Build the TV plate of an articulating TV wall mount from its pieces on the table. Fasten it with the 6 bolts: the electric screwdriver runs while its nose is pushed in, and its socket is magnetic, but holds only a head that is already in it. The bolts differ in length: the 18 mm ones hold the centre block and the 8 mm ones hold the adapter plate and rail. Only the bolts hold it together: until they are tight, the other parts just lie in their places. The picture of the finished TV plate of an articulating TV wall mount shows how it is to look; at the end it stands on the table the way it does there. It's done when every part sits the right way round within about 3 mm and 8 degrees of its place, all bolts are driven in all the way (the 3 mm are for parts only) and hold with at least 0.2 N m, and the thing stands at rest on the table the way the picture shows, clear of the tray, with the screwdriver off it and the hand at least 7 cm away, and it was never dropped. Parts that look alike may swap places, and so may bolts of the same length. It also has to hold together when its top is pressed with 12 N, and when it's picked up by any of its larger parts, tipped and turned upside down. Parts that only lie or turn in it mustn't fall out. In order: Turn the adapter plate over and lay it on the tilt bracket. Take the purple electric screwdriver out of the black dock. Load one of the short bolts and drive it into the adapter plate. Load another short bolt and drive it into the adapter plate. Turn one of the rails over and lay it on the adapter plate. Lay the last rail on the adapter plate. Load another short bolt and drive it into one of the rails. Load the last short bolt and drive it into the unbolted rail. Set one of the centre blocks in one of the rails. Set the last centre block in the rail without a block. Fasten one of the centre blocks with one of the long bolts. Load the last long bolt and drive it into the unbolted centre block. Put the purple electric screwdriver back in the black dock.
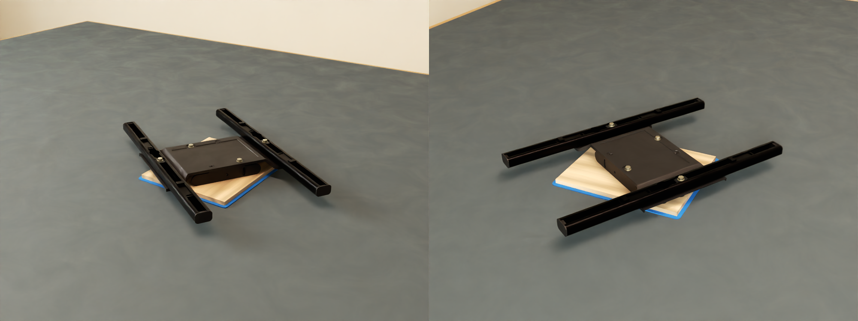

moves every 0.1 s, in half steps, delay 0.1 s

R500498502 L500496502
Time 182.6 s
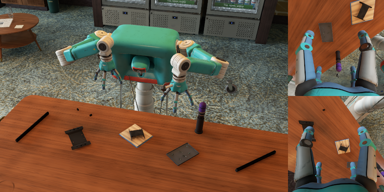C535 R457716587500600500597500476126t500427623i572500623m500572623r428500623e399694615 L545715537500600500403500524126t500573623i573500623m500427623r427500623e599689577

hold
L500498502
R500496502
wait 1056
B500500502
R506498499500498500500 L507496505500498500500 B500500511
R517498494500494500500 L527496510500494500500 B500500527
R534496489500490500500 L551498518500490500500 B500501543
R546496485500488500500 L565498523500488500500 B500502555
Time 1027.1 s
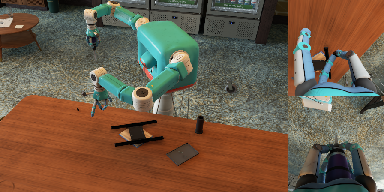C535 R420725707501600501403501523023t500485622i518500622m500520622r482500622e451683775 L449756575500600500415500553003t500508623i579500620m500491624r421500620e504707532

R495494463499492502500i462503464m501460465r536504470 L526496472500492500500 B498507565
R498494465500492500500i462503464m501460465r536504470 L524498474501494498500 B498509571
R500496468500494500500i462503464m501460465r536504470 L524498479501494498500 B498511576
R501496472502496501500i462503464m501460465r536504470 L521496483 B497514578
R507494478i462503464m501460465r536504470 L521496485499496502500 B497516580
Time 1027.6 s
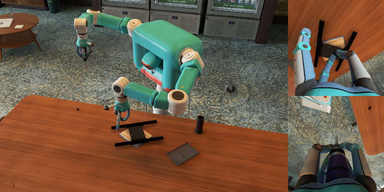C535 R412725668501600501400501491023t500485622i518500622m500520622r482500622e419686742 L481756552501600501403500523003t500508623i579500620m500491624r421500620e544707526

R510494482500498500500i462503464m501460465r536504470 L519496487 B497519581
R511496485i462503464m501460465r536504470 L515498490 B498522578
R510496496i462503464m501460466r536504470 L506498495 B498525573
R508494506498502501500i462503464m501460466r536504470 L497496497500504500500 B498527563
R504494519498506501500i462503464m501460465r536504470 L487496499499506498500 B497530556
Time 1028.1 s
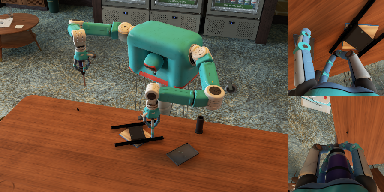C535 R416725628500600502408500461023t500485622i518500622m500521622r482500622e398687699 L518756539500600501400500493003t500508623i579500620m500491624r421500620e587706535

R504494521500506500500i462503464m501460465r536504470 L486496500499506498500 B496533553
R505494516500504500500i462503464m501460466r536504470 L489496497500504500500 B496535550
R506496510500504500500i462503464m501460466r536504470 L495498496500504500500t500494496 B497537545
R502496517500506500500i462503464m501460466r536504470 L487498497500506500500 B497539532
R492496532500508500500i462503464m501460465r536504470 L471496500500508500500 B496541516
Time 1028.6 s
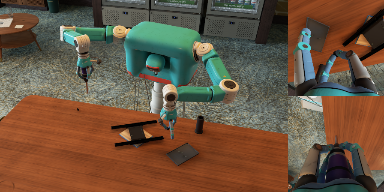C535 R424725609499600501415500448023t500485622i518500622m500521622r482500622e390686673 L538756536500600500402501478003t500508623i579500620m500491624r421500620e607706548

R487494545499510498500i462503464m501460465r536504470 L460494504500510500500t500494497 B496542510
R492492538499508498500i462503464m501460466r536504470 L469494504498508501500
R498494520500506500500i462503464m501460466r536504470 L482500499500506500500
R497496519500506500500i462503464m501460466r536504470 L483498500500506500500
R495496519i462503464m501460465r536504470 L486494503
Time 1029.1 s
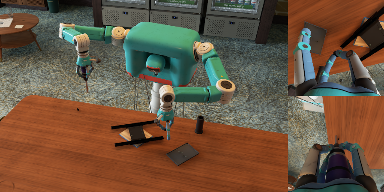C535 R422724614500600501412501452023t500485622i518500622m500521622r482500622e389684677 L532756535501600501401501483003t500508623i579500620m500491624r421500620e603707549

Ri462503464m501460465r536504470 L493496503
Ri462503464m501460466r536504470
Ri462503464m501460466r536504470
Ri462503464m501460466r536504470
Ri462503464m501460465r536504470
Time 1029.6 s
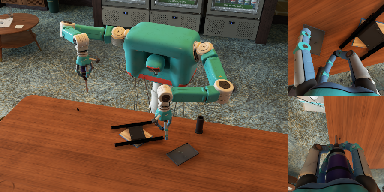C535 R421725616500600502412501453023t500485622i518500622m500521622r482500622e389683679 L530756536500600500401500484003t500508623i579500620m500491624r421500620e601707549

Ri462503464m501460465r536504470
Ri462503464m501460466r536504470 B500500500
Ri462503464m501460466r536504470
R497496499i462503464m501460466r536504470 L500498500
R508494494500498500500i462503464m501460465r536504470 L515496504500498500500
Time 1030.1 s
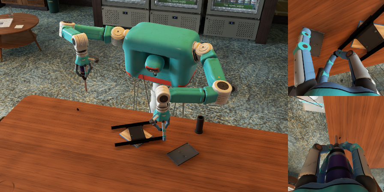C535 R420725616500600502411501454023t500485622i518500622m500521622r482500622e388683681 L528756534501600500401501485003t500508623i579500620m500491624r421500620e599707547

R508492499i462503464m501460465r536504470 L513494505
R499496503i462503464m501460466r536504470 L498496501
R498496505500502500500i462503464m501460466r536504470 L491498499500502500500
R500494506i462503464m501460466r536504470
Ri462503464m501460465r536504470 L499496503
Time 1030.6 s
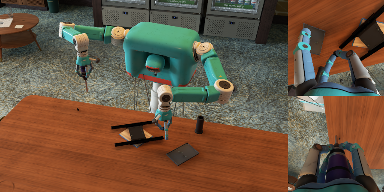C535 R422725616500600502412501453023t500485622i518500622m500521622r482500622e388683679 L530756536501600501401501484003t500508623i579500620m500491624r421500620e601707549

R500496504i462503464m501460465r536504470
Ri462503464m501460466r536504470
Ri462503464m501460466r536504470
Ri462503464m501460466r536504470 L501496502
Ri462503464m501460465r536504470
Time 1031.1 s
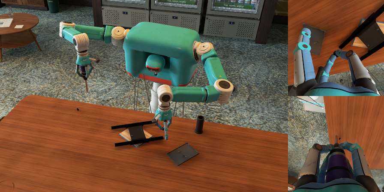C535 R422725616500600502412501453023t500485622i518500622m500521622r482500622e389683679 L530756536500600500401501484003t500508623i579500620m500491624r421500620e601707549

Ri462503464m501460465r536504470
Ri462503464m501460466r536504470
Ri462503464m501460466r536504470
Ri462503464m501460466r536504470
Ri462503464m501460465r536504470
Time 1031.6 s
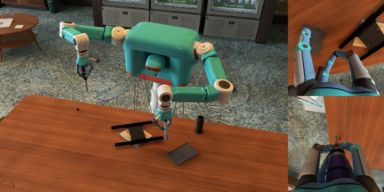C535 R422725616500600502412501453023t500485622i518500622m500521622r482500622e388683679 L530756536500600500401500484003t500508623i579500620m500491624r421500620e601707549

Ri462503464m501460465r536504470
Ri462503464m501460466r536504470
Ri462503464m501460466r536504470
Ri462503464m501460466r536504470
Ri462503464m501460465r536504470
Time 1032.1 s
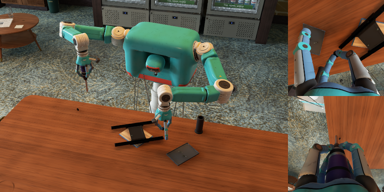C535 R421725616500600502412501453023t500485622i518500622m500521622r482500622e388683679 L530756536500600500401500484003t500508623i579500620m500491624r421500620e601707549

Ri462503464m501460465r536504470
Ri462503464m501460466r536504470
Ri462503464m501460466r536504470
Ri462503464m501460466r536504470
Ri462503464m501460465r536504470
Ri462503464m501460465r536504470
Ri462503464m501460466r536504470
Ri462503464m501460466r536504470
Ri462503464m501460466r536504470
Ri462503464m501460465r536504470
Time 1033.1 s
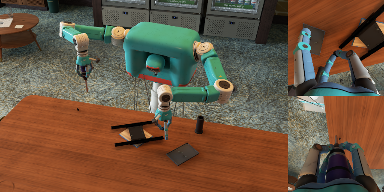C535 R422725616500600502412501453023t500485622i518500622m500521622r482500622e388683679 L530756536500600500401500484003t500508623i579500620m500491624r421500620e601707549

Ri462503464m501460465r536504470
Ri462503464m501460466r536504470
Ri462503464m501460466r536504470
Ri462503464m501460466r536504470
Ri462503464m501460465r536504470
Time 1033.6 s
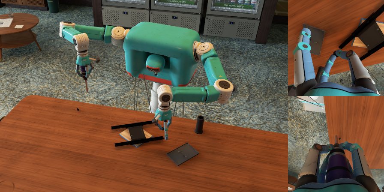C535 R422725616500600502412501453023t500485622i518500622m500521622r482500622e388683679 L530756536500600500401500484003t500508623i579500620m500491624r421500620e601707549

Ri462503464m501460465r536504470
Ri462503464m501460466r536504470
Ri462503464m501460466r536504470
Ri462503464m501460466r536504470
Ri462503464m501460465r536504470
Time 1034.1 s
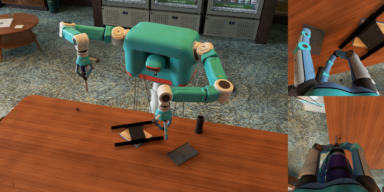C535 R422725616500600502412501453023t500485622i518500622m500521622r482500622e388683679 L530756536500600500401500484003t500508623i579500620m500491624r421500620e601707549

Ri462503464m501460465r536504470
Ri462503464m501460466r536504470
Ri462503464m501460466r536504470
Ri462503464m501460466r536504470
Ri462503464m501460465r536504470
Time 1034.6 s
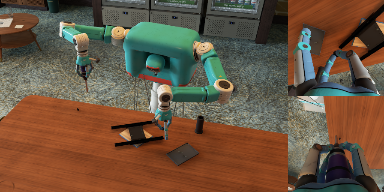C535 R422725616500600502412501453023t500485622i518500622m500521622r482500622e388683679 L530756536500600500401500484003t500508623i579500620m500491624r421500620e601707549

Ri462503464m501460465r536504470
Ri462503464m501460466r536504470
Ri462503464m501460466r536504470
Ri462503464m501460466r536504470
Ri462503464m501460465r536504470
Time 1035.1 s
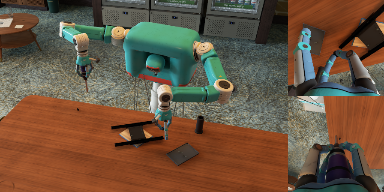C535 R422725616500600502412501453023t500485622i518500622m500521622r482500622e388683679 L530756536500600500401500484003t500508623i579500620m500491624r421500620e601707549

Ri462503464m501460465r536504470
Ri462503464m501460466r536504470
Ri462503464m501460466r536504470
Ri462503464m501460466r536504470
Ri462503464m501460465r536504470
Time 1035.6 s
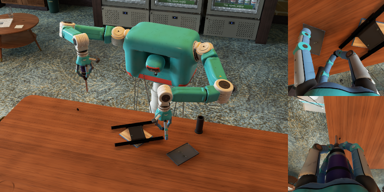C535 R421725616500600502412501453023t500485622i518500622m500521622r482500622e388683679 L530756536500600500401500484003t500508623i579500620m500491624r421500620e601707549

Ri462503464m501460465r536504470
Ri462503464m501460466r536504470
Ri462503464m501460466r536504470
Ri462503464m501460466r536504470 L499496503500498500500
Ri462503464m501460465r536504470 L493496503500488500500
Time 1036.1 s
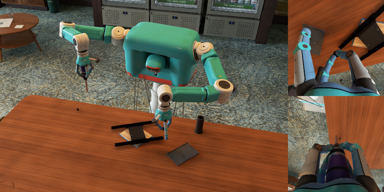C535 R421725616500600502412501453023t500485622i518500622m500521622r482500622e388683679 L530756536500600500401500484003t500508623i579500620m500491624r421500620e601707549

Ri462503464m501460465r536504470 L486494503500476500500
Ri462503464m501460466r536504470 L480494504498470501500
Ri462503464m501460466r536504470 L476496505498468501500
Ri462503464m501460466r536504470 L476496505500466500500
Ri462503464m501460465r536504470 L476496505500464500500
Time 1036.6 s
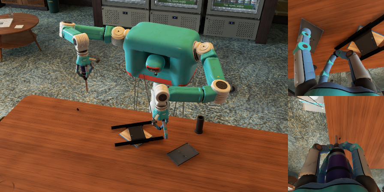C535 R422725616500600502412501453023t500485622i518500622m500521622r482500622e389683679 L525756536500600500407500463003t500508623i579500620m500491624r421500620e597707548

Ri462503464m501460465r536504470 L477498507500464500500
Ri462503464m501460466r536504470 L477498507500464500500
Ri462503464m501460466r536504470 L478500505498466501500
Ri462503464m501460466r536504470 L478502505498466501500
Ri462503464m501460465r536504470 L478504505500466500500
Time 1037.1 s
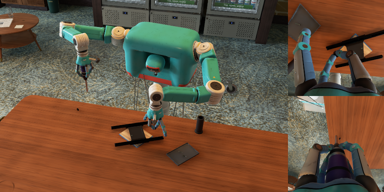C535 R421725616500600502412501453023t500485622i518500622m500521622r482500622e389683679 L519756537500600500425500434003t500508623i579500620m500491624r421500620e590708549

Ri462503464m501460465r536504470 L478506505500466500500
Ri462503464m501460466r536504470 L478508505500464500500
Ri462503464m501460466r536504470 L479508507501466502500
Ri462503464m501460466r536504470 L480508504498466501500
Ri462503464m501460466r536504470 L480508504498466501500
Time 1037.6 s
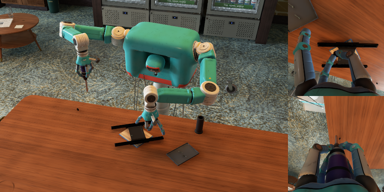C535 R421725616500600502412501453023t500485622i518500622m500521622r482500622e389683679 L513759538500600501450501413003t500508623i579500620m500491624r421500620e584711550

Ri462503464m501460465r536504470 L481508506500466500500
Ri462503464m501460465r536504470 L480510508500466500500
Ri462503464m501460466r536504470 L481510506500464500500
Ri462503464m501460466r536504470 L480510504500464500500
Ri462503464m501460466r536504470 L480508504500464500500
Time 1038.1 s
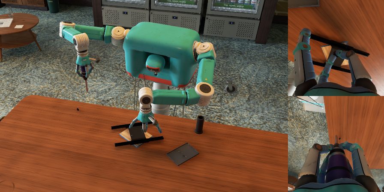C535 R421725616500600502412501453023t500485622i518500622m500521622r482500622e389683679 L507763540500600500481500402003t500508623i579500620m500491624r421500620e578713551

Ri462503464m501460466r536504470 L479508507500466500500
Ri462503464m501460466r536504470 L479510507498466501500
Ri462503464m501460466r536504470 L480518504498468501500
Ri462503464m501460466r536504470 L486534503500474500500
Ri462503464m501460466r536504470 L491548504500482500500
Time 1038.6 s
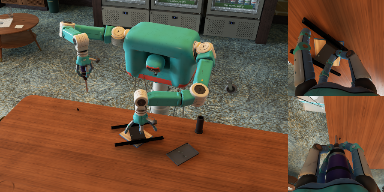C535 R421725616500600502412501453023t500485622i518500622m500521622r482500622e389683679 L501767540500600500514500401003t500508623i579500620m500491624r421500620e572716553

Ri462503464m501460466r536504470 L497546503
Ri462503464m501460466r536504470 L501534502
Ri462503464m501460466r536504470 L501516502
Ri462503464m501460466r536504470 L501502502
Ri462503464m501460466r536504470
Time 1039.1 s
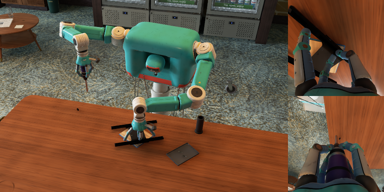C535 R422725616500600502412501453023t500485622i518500622m500521622r482500622e389683679 L500778541500600500522500402003t500508623i579500620m500491624r421500620e571721556

Ri462503464m501460466r536504470
Ri462503464m501460466r536504470 L501496502
Ri462503464m501460466r536504470
Ri462503464m501460466r536504470
Ri462503464m501460466r536504470
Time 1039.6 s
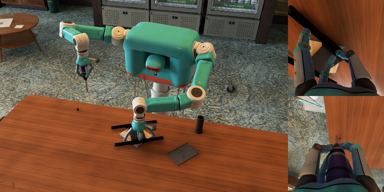C535 R421725616500600502412501453023t500485622i518500622m500521622r482500622e389683679 L500778541500600500521500402003t500508623i579500620m500491624r421500620e571721556

Ri462503464m501460466r536504470
Ri462503464m501460466r536504470
Ri462503464m501460466r536504470
Ri462503464m501460466r536504470
Ri462503464m501460466r536504470
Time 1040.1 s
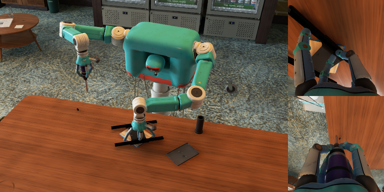C535 R421725616500600502412501453023t500485622i518500622m500521622r482500622e389683679 L500778541500600500521500402003t500508623i579500620m500491624r421500620e571721556

Ri462503464m501460466r536504470
Ri462503464m501460466r536504470
Ri462503464m501460466r536504470
Ri462503464m501460466r536504470 Lm500511494
Ri462503464m501460466r536504470
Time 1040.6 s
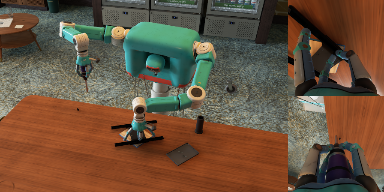C535 R421725616500600502412501453023t500485622i518500622m500521622r482500622e389683679 L500778541500600500521500402003t500508623i579500620m500491624r421500620e571721556

Ri462503464m501460466r536504470
Ri462503464m501460466r536504470 Lt500494497
Ri462503464m501460466r536504470 Lm500510495
Ri462503464m501460466r536504470
Ri462503464m501460466r536504470
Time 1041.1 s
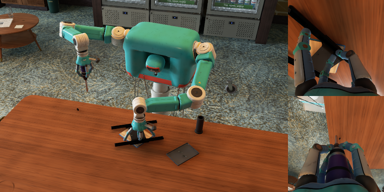C535 R421725616500600502412501453023t500485622i518500622m500521622r482500622e389683679 L500778541500600500521500402003t500508623i579500620m500492624r421500620e571721556

Ri462503464m501460466r536504470
Ri462503464m501460466r536504470
Ri462503464m501460466r536504470
Ri462503464m501460466r536504470
Ri462503464m501460466r536504470
